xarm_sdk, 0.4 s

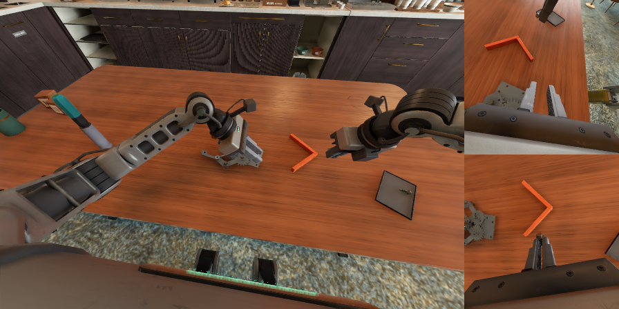R 429 -240 893, 33 11 -94, 15 -99 -7, 5. L 399 -24 889, 0 -71 -71, -100 0 0, 22. Base. Head 8 52. Camera 114 10 1246, 61 8 -79, 14 -99 0
right.set_servo_cartesian([429.3, -240.4, 892.5, -175.8, -19.8, 7.0])
right.set_gripper_position(36)
left.set_servo_cartesian([399.3, -24.0, 889.0, -179.9, -45.1, -90.1])
left.set_gripper_position(173)
base.move(0.0, 0.0, 0.0)
head.move(7.9, 52.1)

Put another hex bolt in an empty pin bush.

right.set_servo_cartesian([421.8, -184.5, 890.0, -175.9, -23.9, 32.8])
right.set_gripper_position(0)
left.set_servo_cartesian([399.6, -24.2, 890.6, -179.9, -45.2, -90.1])
head.move(7.9, 52.0)
